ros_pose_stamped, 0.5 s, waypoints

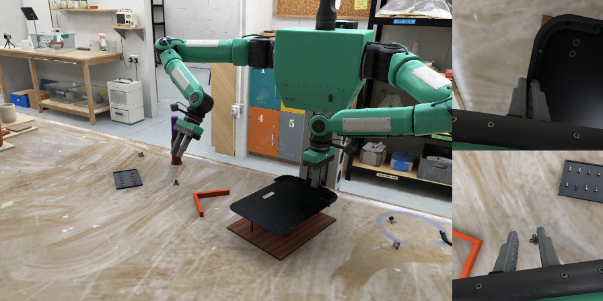R 497 -373 131, 54 -18 -82, -29 -96 2, 26. L 400 123 97, -1 0 -100, 96 -27 -1, 6. Base. Camera 1474 408 650, -80 -47 -38, -51 86 1
right_pose: {position: {x: 0.4975, y: -0.3730, z: 0.1314}, orientation: {x: 0.946, y: -0.135, z: 0.291, w: 0.051}}
right_gripper: {position: 0.0263}
left_pose: {position: {x: 0.4000, y: 0.1228, z: 0.0967}, orientation: {x: -0.797, y: -0.605, z: 0.003, w: 0.003}}
left_gripper: {position: 0.0055}
base: {forward: 0.0000, left: 0.0000, turn_left: 0.000}

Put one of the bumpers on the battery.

right_pose: {position: {x: 0.4970, y: -0.3808, z: 0.0955}, orientation: {x: 0.988, y: 0.103, z: 0.118, w: -0.002}}
left_pose: {position: {x: 0.4006, y: 0.1236, z: 0.0958}, orientation: {x: -0.797, y: -0.605, z: 0.003, w: 0.004}}
left_gripper: {position: 0.0205}
base: {forward: 0.0000, left: 0.0001, turn_left: 0.000}
